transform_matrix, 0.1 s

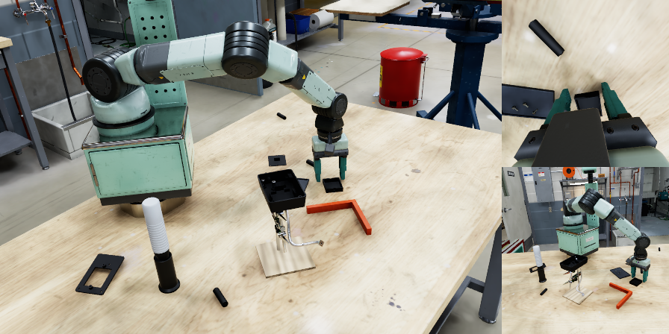R 5 517 19, -1 0 -100, 3 100 0, 60. Camera 1174 269 727, -87 2 -49, 7 99 -9
matrix: -1.000 0.026 -0.010 0.005 0.026 1.000 0.004 0.517 0.010 0.004 -1.000 0.019; gripper: 0.060

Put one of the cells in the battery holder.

matrix: -0.999 0.039 -0.010 0.005 0.039 0.999 0.005 0.517 0.010 0.004 -1.000 0.037
